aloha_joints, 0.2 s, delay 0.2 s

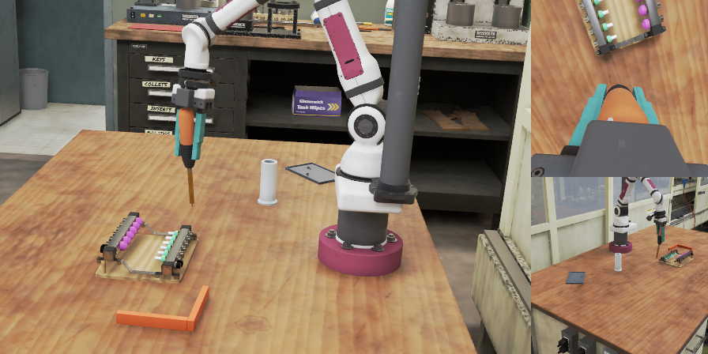R joints 18 20 107 -7 61 -104, 370 -89 179, 7 12 -99, 90 -45 1, 32. Camera 150 1472 652, 3 -95 -31, -100 -5 5
[0.322, 0.343, 1.864, -0.121, 1.068, -1.821, 0.40]

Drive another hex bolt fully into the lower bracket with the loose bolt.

[0.257, 0.375, 1.903, 0.106, 1.019, -1.992, 0.00]
